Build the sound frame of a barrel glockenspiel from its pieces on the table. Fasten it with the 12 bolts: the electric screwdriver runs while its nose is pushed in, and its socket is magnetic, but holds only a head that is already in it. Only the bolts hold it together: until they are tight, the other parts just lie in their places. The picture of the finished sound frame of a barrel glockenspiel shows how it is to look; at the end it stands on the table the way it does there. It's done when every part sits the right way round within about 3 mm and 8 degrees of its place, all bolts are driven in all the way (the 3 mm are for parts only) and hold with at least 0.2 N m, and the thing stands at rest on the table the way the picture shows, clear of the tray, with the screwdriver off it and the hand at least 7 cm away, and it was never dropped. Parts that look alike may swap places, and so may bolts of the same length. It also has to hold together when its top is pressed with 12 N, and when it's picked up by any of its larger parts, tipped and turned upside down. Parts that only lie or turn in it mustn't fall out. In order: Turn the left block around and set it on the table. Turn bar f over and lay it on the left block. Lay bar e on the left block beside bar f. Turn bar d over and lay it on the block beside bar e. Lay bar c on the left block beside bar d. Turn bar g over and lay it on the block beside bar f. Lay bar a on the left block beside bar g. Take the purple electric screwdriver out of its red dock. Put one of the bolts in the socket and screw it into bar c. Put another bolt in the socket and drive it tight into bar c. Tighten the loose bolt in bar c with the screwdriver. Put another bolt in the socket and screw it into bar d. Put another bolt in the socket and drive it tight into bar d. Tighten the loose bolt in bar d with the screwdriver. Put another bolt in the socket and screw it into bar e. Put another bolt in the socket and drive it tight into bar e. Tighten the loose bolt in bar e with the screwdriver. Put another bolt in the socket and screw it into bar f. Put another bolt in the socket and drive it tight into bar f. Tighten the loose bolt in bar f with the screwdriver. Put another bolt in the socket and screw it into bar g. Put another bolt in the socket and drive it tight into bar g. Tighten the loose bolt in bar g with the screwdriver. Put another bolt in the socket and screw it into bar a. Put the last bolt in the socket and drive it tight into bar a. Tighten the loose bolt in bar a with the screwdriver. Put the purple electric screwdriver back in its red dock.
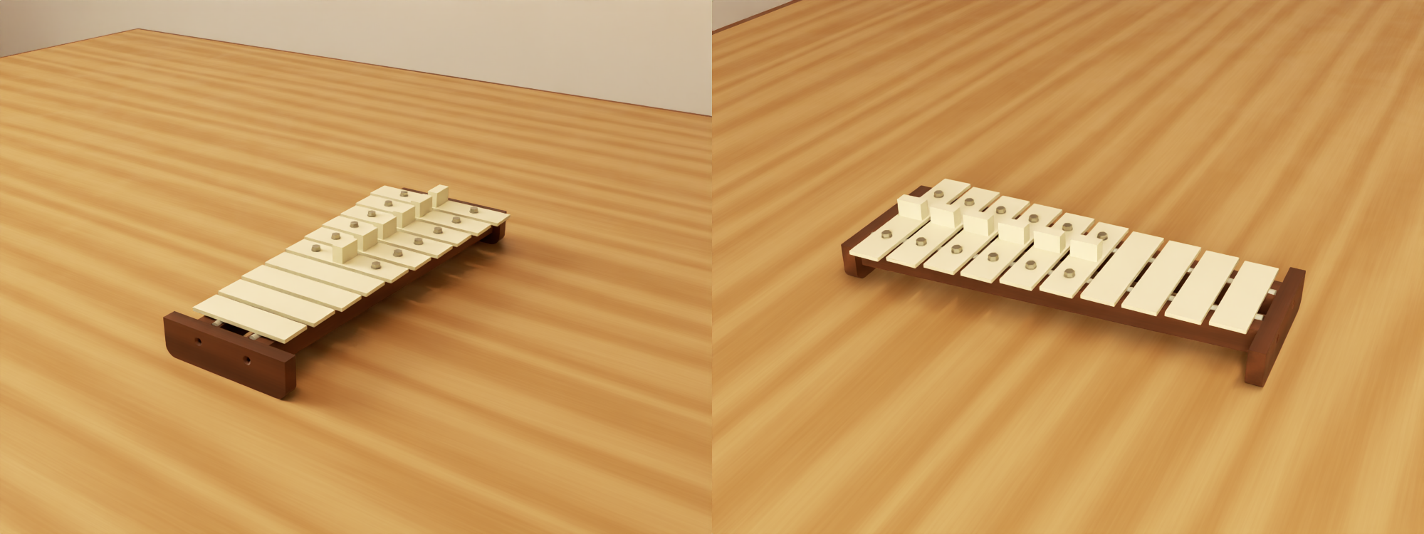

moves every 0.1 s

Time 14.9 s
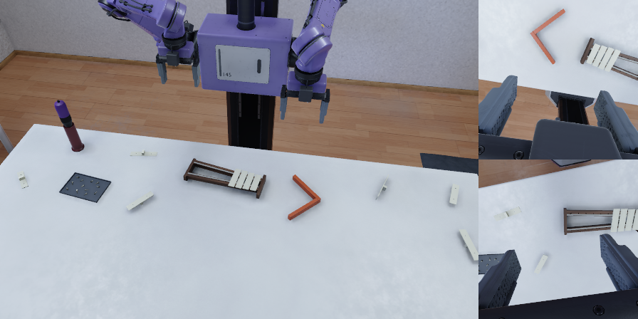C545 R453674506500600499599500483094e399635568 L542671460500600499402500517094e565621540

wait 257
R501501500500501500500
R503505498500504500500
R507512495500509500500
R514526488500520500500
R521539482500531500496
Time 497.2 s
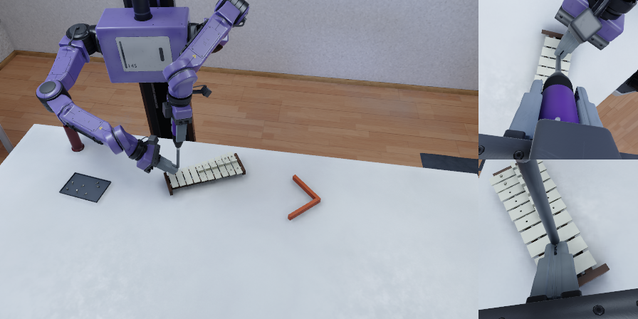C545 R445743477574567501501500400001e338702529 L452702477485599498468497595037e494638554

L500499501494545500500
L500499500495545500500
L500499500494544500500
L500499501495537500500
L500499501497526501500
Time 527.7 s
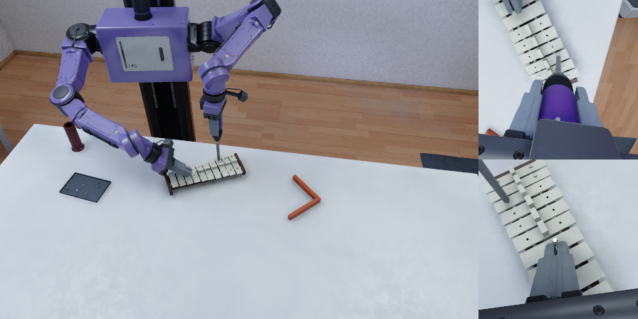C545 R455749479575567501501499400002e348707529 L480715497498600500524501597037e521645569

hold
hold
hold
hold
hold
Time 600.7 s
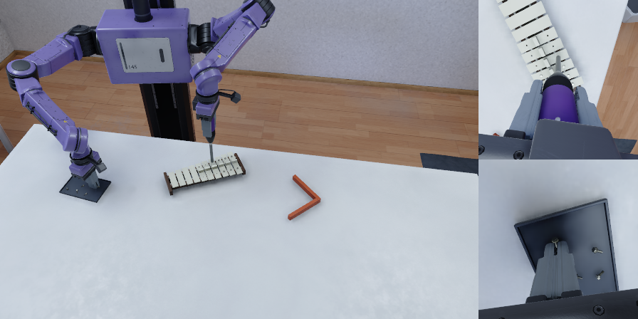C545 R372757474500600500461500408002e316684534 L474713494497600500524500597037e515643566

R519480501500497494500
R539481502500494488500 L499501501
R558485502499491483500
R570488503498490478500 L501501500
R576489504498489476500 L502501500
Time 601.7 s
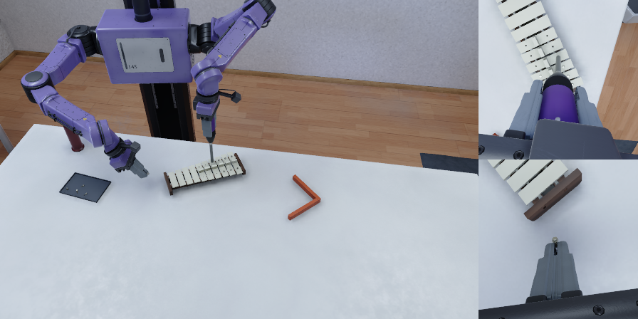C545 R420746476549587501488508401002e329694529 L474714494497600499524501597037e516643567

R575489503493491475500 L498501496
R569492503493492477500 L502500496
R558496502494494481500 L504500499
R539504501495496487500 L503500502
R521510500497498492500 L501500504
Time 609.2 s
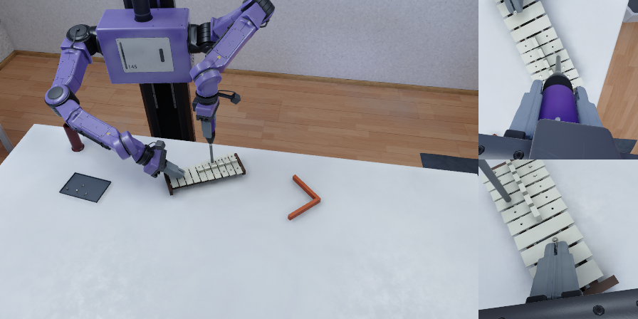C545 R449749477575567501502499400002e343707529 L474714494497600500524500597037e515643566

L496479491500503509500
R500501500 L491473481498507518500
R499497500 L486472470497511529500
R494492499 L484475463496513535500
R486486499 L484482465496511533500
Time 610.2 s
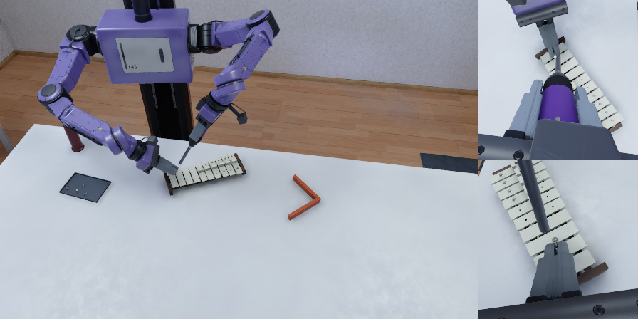C545 R444743477574567501502500400002e338705529 L466704479450587500537521591037e519655559

R501499501 L499501500
hold
hold
R500499500
L500499501500500501500
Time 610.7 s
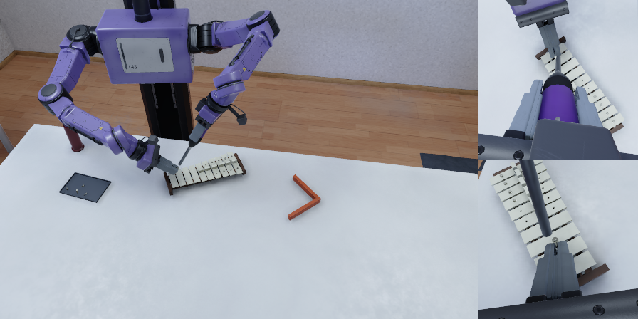C545 R445743477574567501502500400002e338705529 L466705478450587500537521591037e519655558

hold
L499499501
hold
hold
L500499500
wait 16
L499499500500500499500
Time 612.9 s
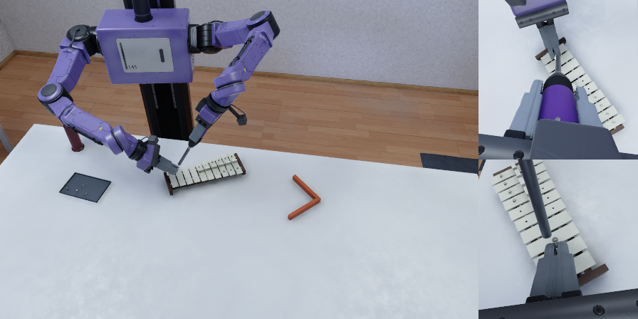C545 R445743477574567501502500400002e338705529 L465705478449586500537521591037e519656558

L498499499
L497499498500500497500
L495499497500500496500
L495499496499500496500
L496499497499500497500
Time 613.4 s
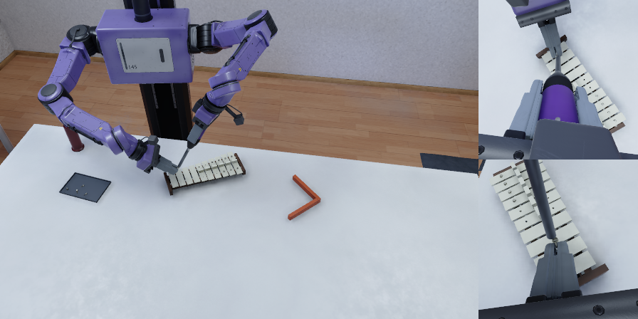C545 R445743477574567501502500400002e338704529 L464705477453588500538520590037e517654557

L497500498
R500499501 L498500499
L499501499
L500501499
L500502501
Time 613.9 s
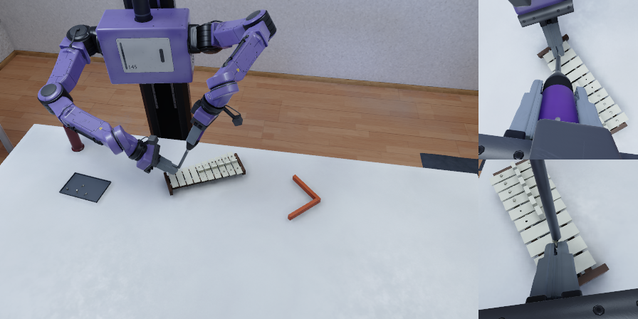C545 R445743477574567501502500400002e338704529 L463706476454589500538520590037e516654556

L501501504
L499500504
L497499503
R500498500 L495498499
L496499497
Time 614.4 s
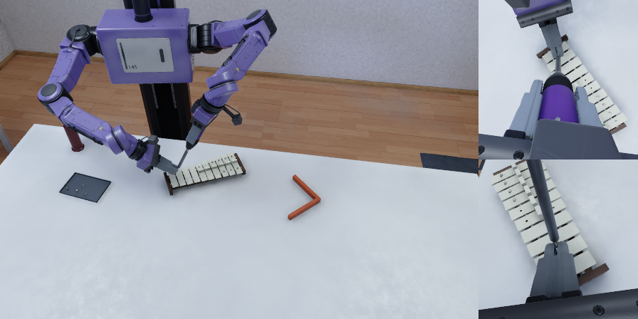C545 R444743477574567501502500400002e338704529 L463705477455589500538520590037e517654557

L500500497
L503502498
L503502501
L501501503
L498500503
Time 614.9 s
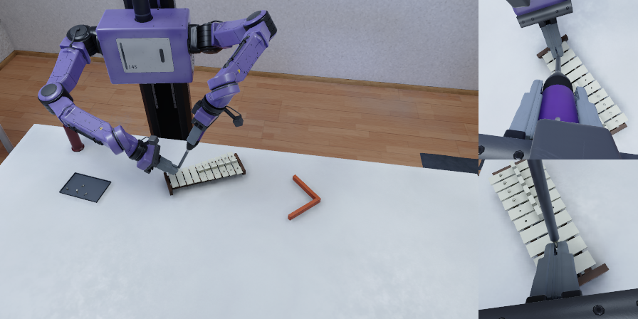C545 R445743477574567501502500400002e339704529 L464706477453588500538520590037e517654556

L496499502
L496499500
L497499498
L499500498
hold
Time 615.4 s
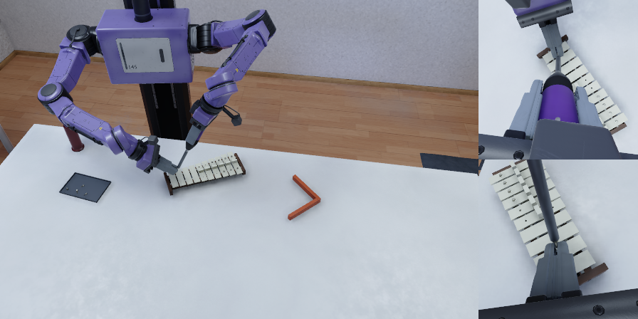C545 R444743477574567501501500400002e338704529 L463706477454589500538519590037e516654556

L499501500503493500500
L498500501507485500500
L498500501512475500500
L498500501515467500500
L498500501518462500500
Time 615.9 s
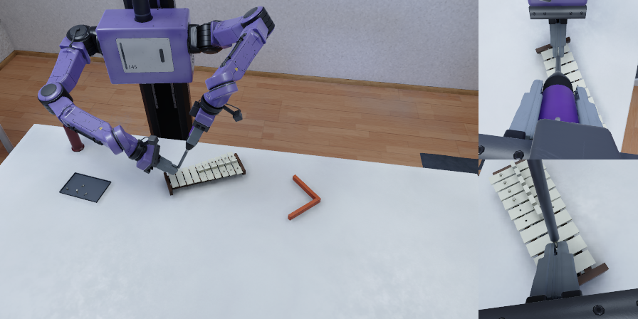C545 R444743477574567501502500400002e338704529 L463706477454589499511506599037e515652557

L498500500519459500500
L499499500520458501500
L499499500520458501500
L500499500519459501500
L500500500519460500500
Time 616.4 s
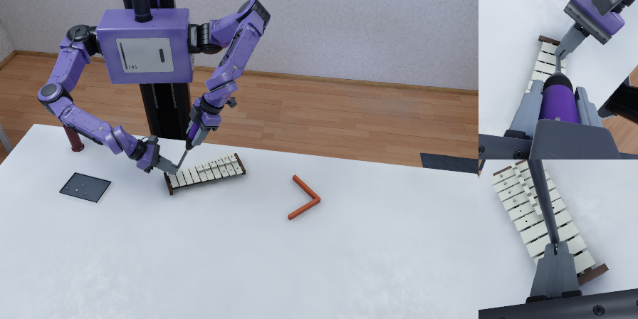C545 R445743477574567501502500400001e338704529 L463706477455589498454479586037e511646558

L500500500515468500500
L500500500510479500500
L500499500505489500500
L500499501
hold
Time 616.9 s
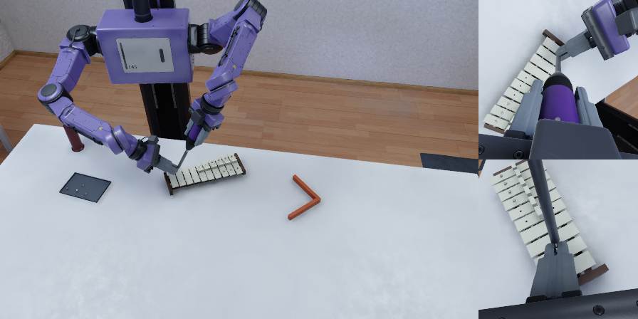C545 R445743477574567501502500400002e339704529 L463706477455589497434469568037e508643558

hold
hold
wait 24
R500500500500500500514
R500500500500500500507
hold
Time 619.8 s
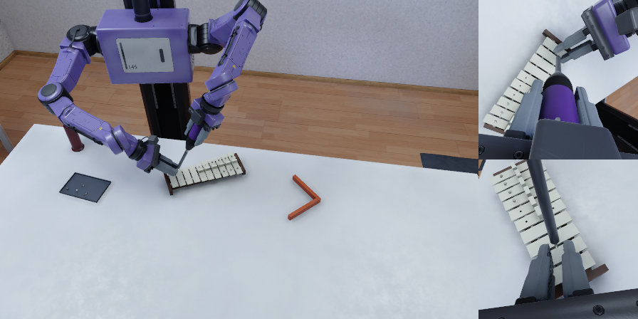C545 R445743477574567501502500400007e339704529 L463706477455589497434469568037e508643559

hold
hold
hold
R499500501
R495499501
R487498500499500502500
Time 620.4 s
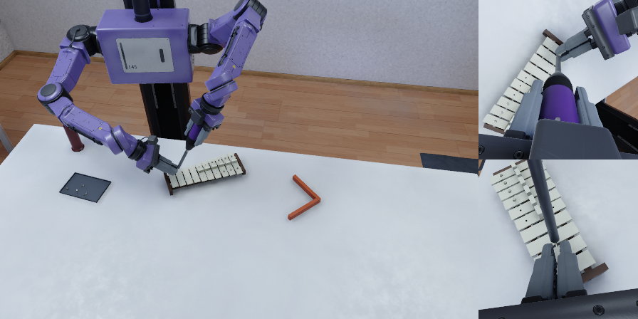C545 R444743477574567501502500400007e338704529 L463706477455589497434469568037e508643558

R472499499496498508500 L502499501499501498500
R455501498493497516500 L506499501499503494500
R439504497491495524500 L517499503498507483500e490491501
R427507496489493530500 L528499504497510474500
R421507496489491534500 L535499505497513468500
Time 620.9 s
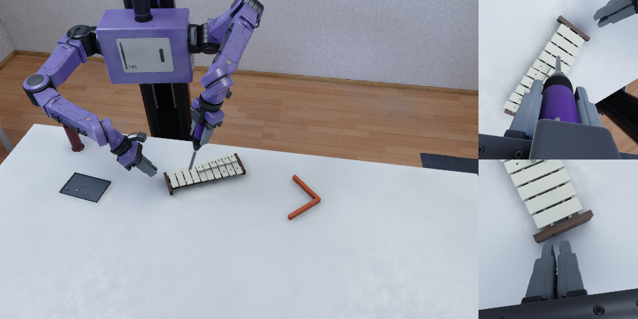C545 R423744476553585496509489401007e329696529 L469707478473596498435484574037e505641559

R418507496489491536500e479462505 L534500505498513470500
R418506496490490537500 L526505505499509478500e486491501
R418506495491490537500 L517509505499505488500
R418506495492490538500 L509512504500502495500
R419504494493490538500 L505509504
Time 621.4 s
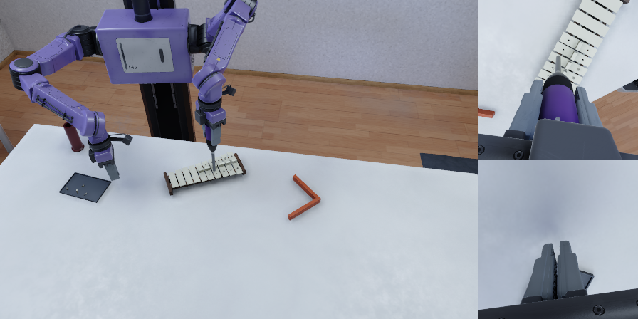C545 R389747474506599486530485406007e321682532 L478710480497600498441500581037e501637560

R419503495494490538500 L502505502
R422503496496490537500 L501502502
R432505496497492533500
R446508497498494527500 L500500502
R466512498499496517500 L500500501
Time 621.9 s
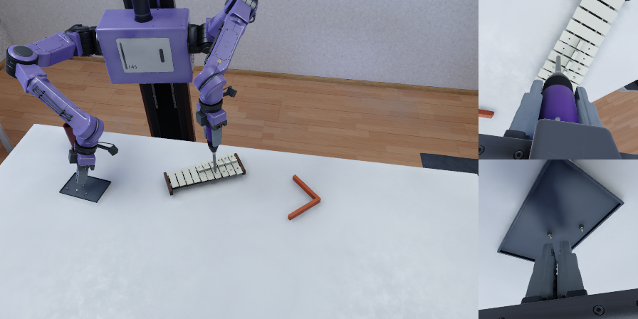C545 R361749471464591479545497411007e320671534 L478711480497600498441500581037e501637560

R482514499500498509500
R493512500
hold
R499503501
R500501501
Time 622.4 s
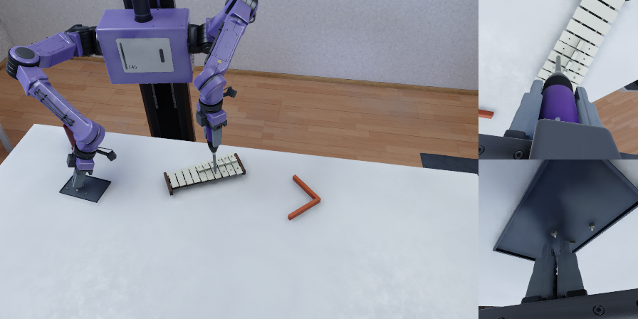C545 R358753471460589479547500411007e321672533 L478711480497600498441500581037e501637560

hold
hold
hold
hold
hold
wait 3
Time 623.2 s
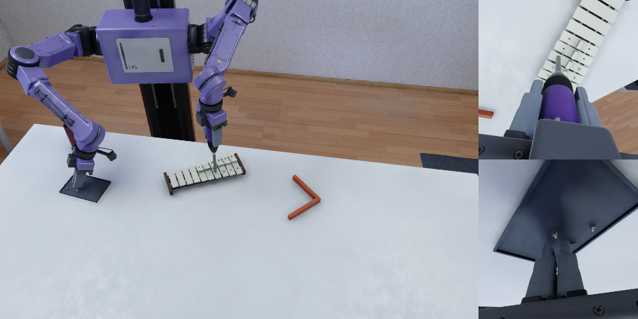C545 R358753471460589479547500412007e321672533 L478711480497600498441500581037e501637560

hold
hold
hold
hold
hold
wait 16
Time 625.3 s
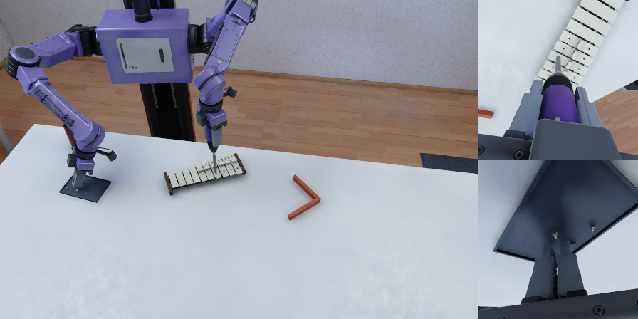C545 R358753471460589479547500412007e321672533 L478711480497600498441500581037e501637560

hold
hold
hold
hold
hold
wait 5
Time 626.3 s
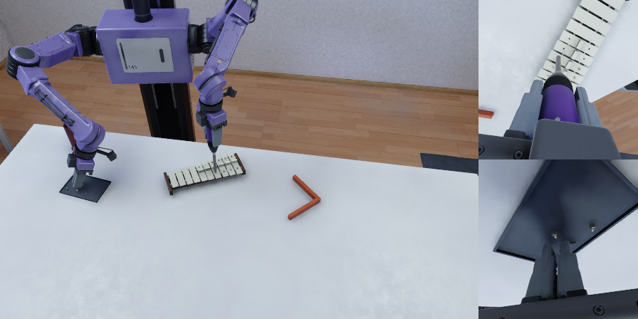C545 R358753471460589479547500412007e321672533 L478711480497600498441500581037e501637560

hold
hold
hold
hold
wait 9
L500499501500500500506
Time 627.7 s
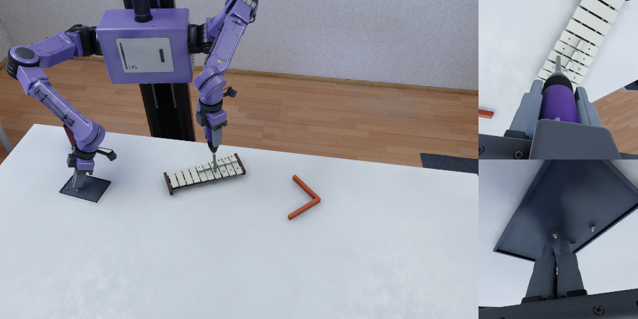C545 R358753471460589479547500412007e321672533 L478711480497600498441500581037e501637560

R500501500500499500500 L501499502
R499502500
R499504500500498500500 L502500503
R499505500 L502500504
R500505500 L502500503
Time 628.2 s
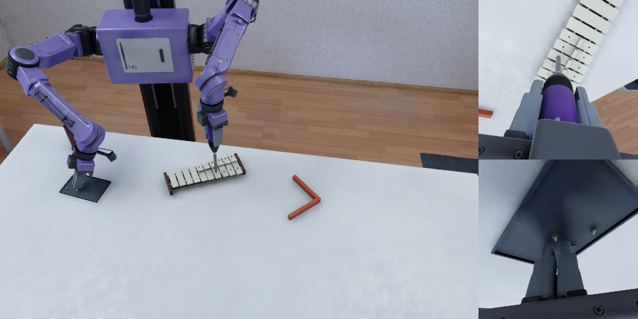C545 R358755471460589478548500412007e321673533 L479712481497600498441500581037e502637560

R500505500 L501500502
R500504500
R499503501 L500501501
R499502501 L501500500
L502500500
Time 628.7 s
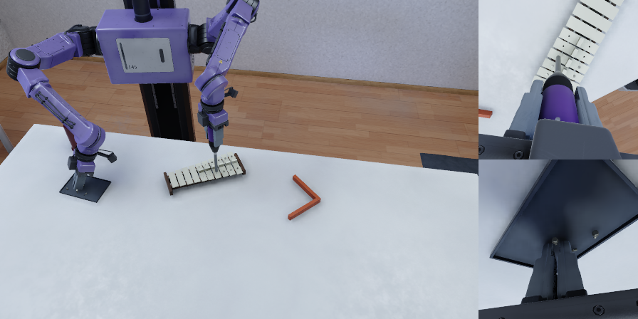C545 R358756471460589478548500412007e321674533 L479712481497600498441500581037e502637560

L501499502
R500500500500500500503 L499500504
R500500500500500500503 L496499502
R500500500500500500497 L495499500
L497499497
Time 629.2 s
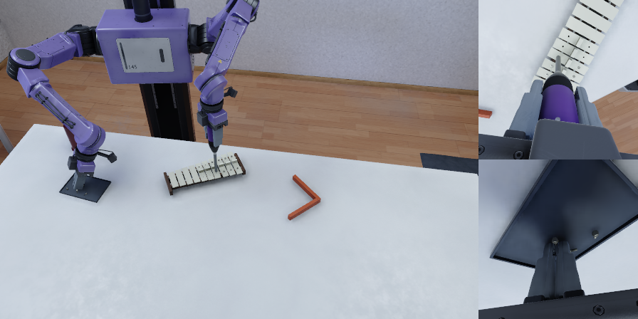C545 R358756471460589478548500412004e321674533 L478713482498600498441501581037e502637561

R500500500500500500497 L501499496
L504499498
L505499501
L503499503499500499500
L500499504
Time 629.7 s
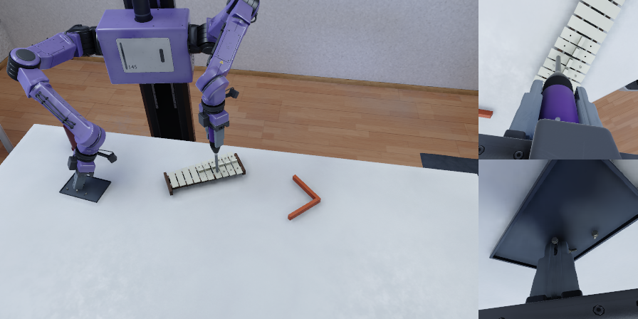C545 R358756471460589478548500412002e321674533 L480713481498600498441500581037e502637560

R500500501500500500506 L498499502
L497499500
L498500499
L500500499
hold
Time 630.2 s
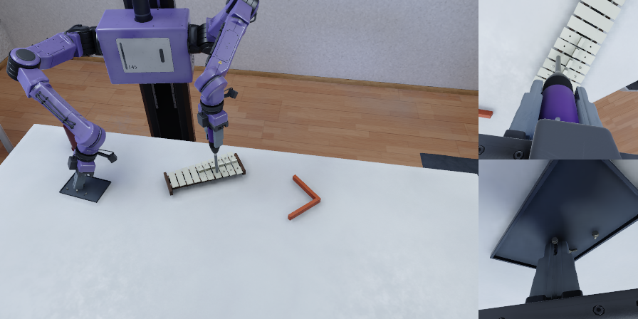C545 R358756471460589478548500412002e321673533 L479713481498600498441501581037e502637560

L500499500
hold
hold
hold
hold
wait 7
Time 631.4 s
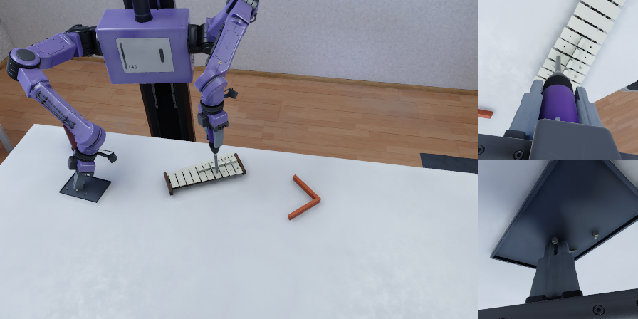C545 R358756471460589478548500412002e321674533 L479713481498600498441501581037e502637560

hold
hold
hold
hold
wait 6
R499500500500500500492 L500498500500500500492
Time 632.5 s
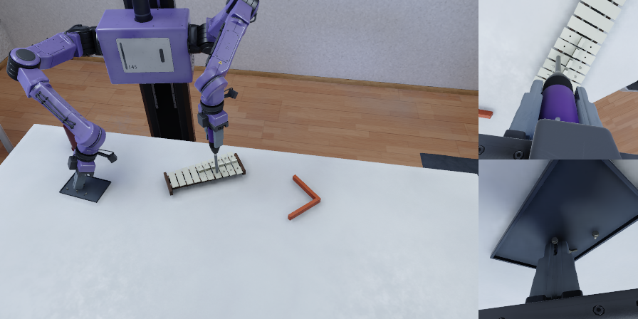C545 R358756471460589478548500412002e321674533 L479713481498600498441501581037e502637560

R499496500
R502492501500500499500
R509485501500501496500 L500499501
R521481501500502491500
R541484502501505483500 L500500501
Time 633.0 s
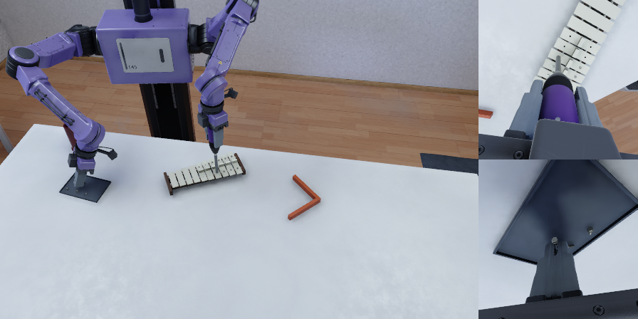C545 R360752471463590478548498412002e321672534 L479713481498600498441501581037e502637560

R559490503502507476500 L500501500
R570494504503508471500 L501501499
R575495505504509468500
R577495505505509466500 L502500502
R578495505506510466500 L501500504
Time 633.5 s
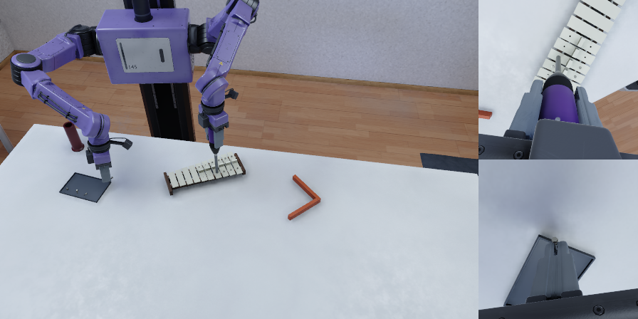C545 R388749473498599485534487407002e324678531 L479714481497600498441500581037e502637560

R579494505507510466500 L498500503
R580493505508510467500 L496500500
R580492505509509466500 L497500497
R579492505510509466500 L499500496
R579490505511509467500 L502500497
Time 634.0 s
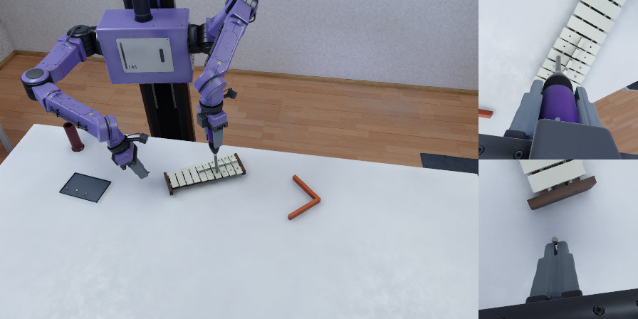C545 R420746475542590494514487402002e330691529 L479714481499600498441501581037e501637560

R578489506512508468500 L504500500
R570491505511507472500 L503500502
R557496504509506476500 L501500504
R537504502506504484500 L498500503
R520511501 L497500501
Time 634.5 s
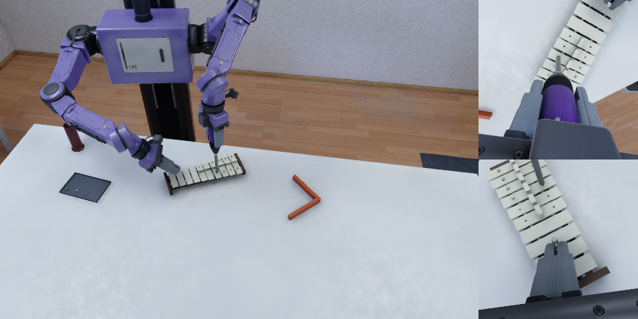C545 R447744477572569501502499400002e342704528 L479714482497600497441501581037e502637561

R508513500 L498500498
R503511500 L499500496
R501508500 L501500497
R500507500 L502500499
R499507500 L501500501
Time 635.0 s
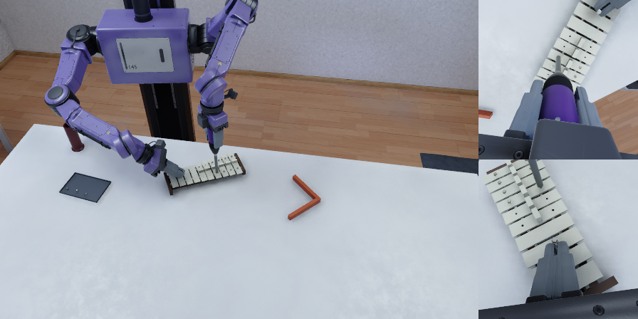C545 R449748477574567501502500400002e343707529 L479714481498600499441500581037e501637560

R499506500
hold
hold
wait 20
L500501500500500500490
L500503500
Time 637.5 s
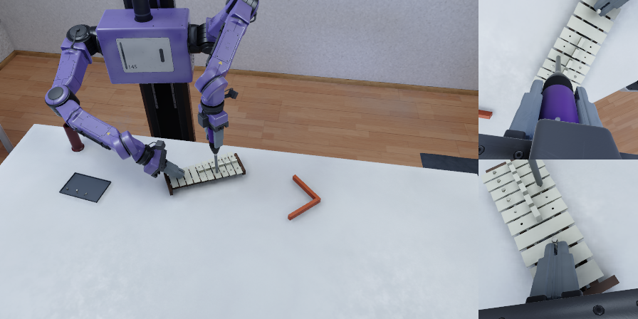C545 R449749477574567501502500400002e343708529 L479714482498600498441501581037e502637560

L500505500
L500507499
L500507499
L500507499
hold
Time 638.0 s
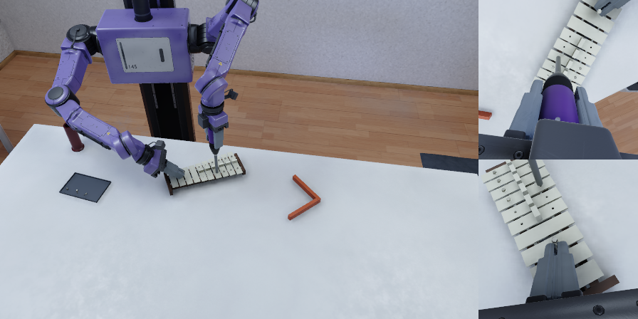C545 R449749477574567501502499400002e343708529 L479715482498600498441501581037e502637560

hold
hold
L501506500
hold
R500503499
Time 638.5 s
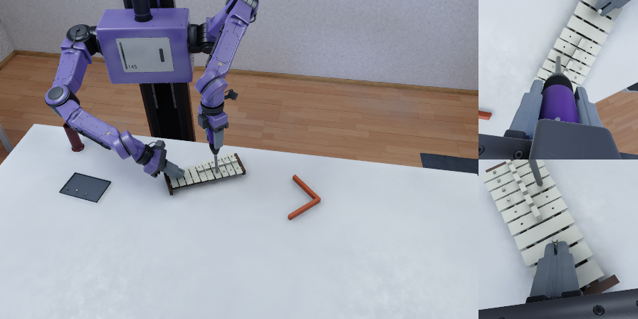C545 R449749478574567501502499400002e343708529 L479715482498600497441501581037e502637560

L500506499
L500506499
hold
hold
L501506499
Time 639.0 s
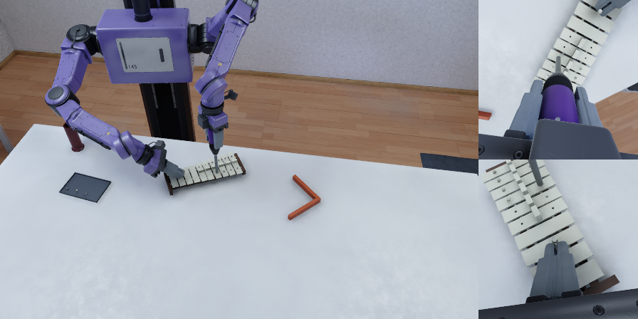C545 R449749478574567501502500400002e343708529 L479715482498600497441501581037e502637560

hold
hold
hold
hold
hold
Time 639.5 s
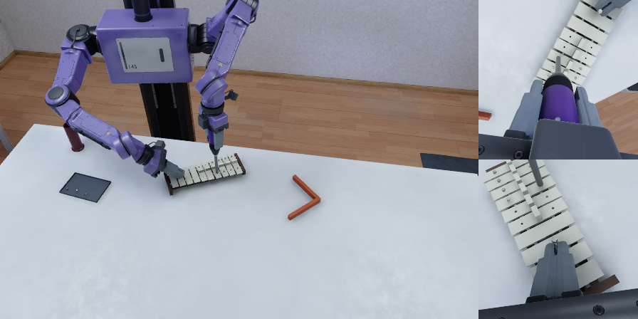C545 R449749478574567501502500400002e343708529 L479715482498600498441501581037e502638560

hold
hold
L500505499
hold
hold
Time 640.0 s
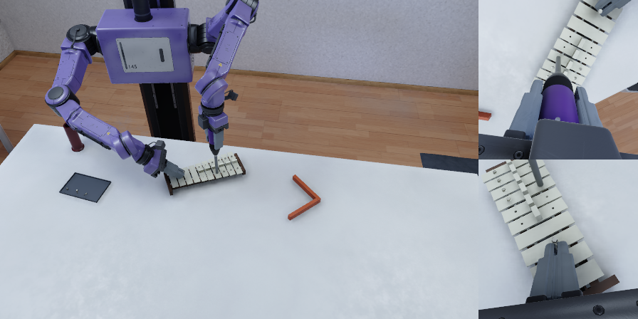C545 R449749478574567501502500400002e343708529 L479715482498600498441501581037e502638560

hold
hold
hold
hold
hold
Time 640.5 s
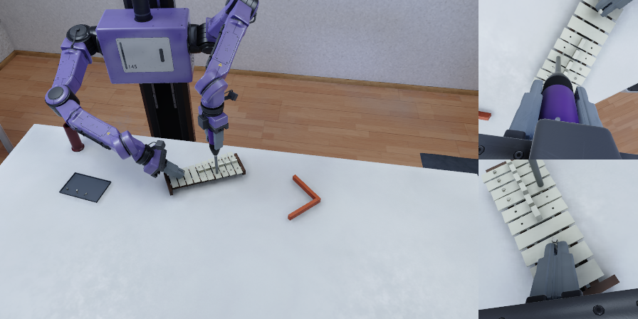C545 R449749478574567501502500400002e343708529 L479715481498600498440501580037e502638560

hold
L500502500
L500500500
L500499499
L500499499
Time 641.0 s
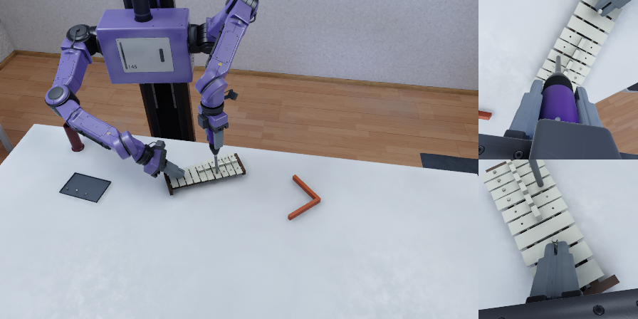C545 R449749478574567501502500400002e343708529 L479715482498600497441501581037e502637560

hold
hold
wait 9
L500499500
L500495499
L500490499
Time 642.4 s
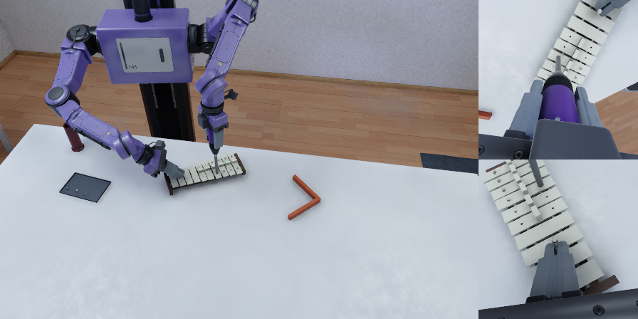C545 R449749477574567501502500400002e343708529 L479715482498600498441501581037e502637560

L500483500
L498482504
L496488512
L493495521e507492516
L490498529
